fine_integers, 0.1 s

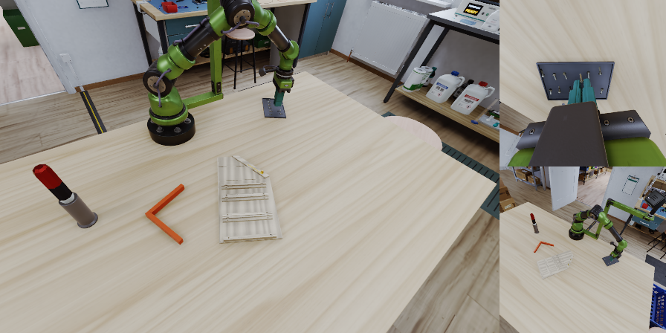R 95 448 40, -1 -2 -100, 91 -40 0, 6. Camera 703 -203 584, -50 44 -74, 59 80 8
9531,44781,3959,26235,17102,-290,613

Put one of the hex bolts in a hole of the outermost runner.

12889,42729,5852,25234,17734,-1271,8
